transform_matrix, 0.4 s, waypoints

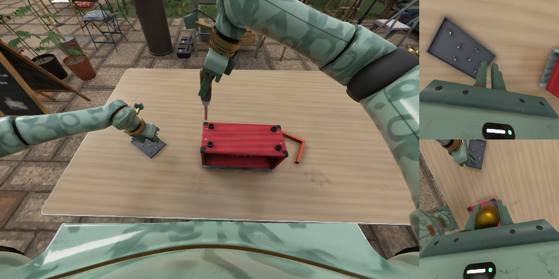R 497 17 322, 5 36 -93, 98 -18 -2, 34. L 476 244 69, 19 -15 -97, -21 -97 10, 11. Base. Head 0 57. Camera 140 1 590, 54 0 -84, 0 -100 0
right matrix: 0.178 0.983 0.051 0.497 0.915 -0.184 0.358 0.017 0.361 -0.017 -0.932 0.322; gripper: 0.034
left matrix: 0.959 -0.209 0.193 0.476 -0.183 -0.972 -0.146 0.244 0.218 0.105 -0.970 0.069; gripper: 0.011
base: 0.000 0.000 0.000
head: 0.001 0.996

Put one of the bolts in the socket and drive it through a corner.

right matrix: 0.178 0.982 0.068 0.498 0.924 -0.190 0.332 0.014 0.338 0.004 -0.941 0.320; gripper: 0.024
left matrix: 0.993 0.120 0.014 0.498 0.120 -0.993 -0.010 0.265 0.013 0.012 -1.000 0.040
